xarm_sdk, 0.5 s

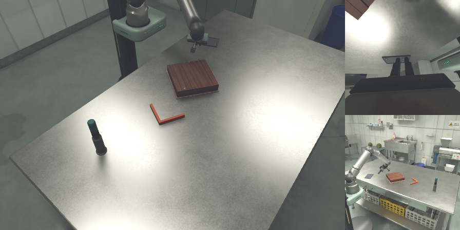R 529 17 85, -29 57 -77, -89 -45 1, 11. Base. Camera 1252 -1091 933, -42 51 -75, 77 64 0
arm.set_servo_cartesian([528.8, 17.0, 84.8, 179.4, 39.5, -63.8])
arm.set_gripper_position(88)
base.move(0.0, 0.0, 0.0)

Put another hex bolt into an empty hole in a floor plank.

arm.set_servo_cartesian([488.3, 97.2, 38.7, 180.0, 56.0, -63.6])
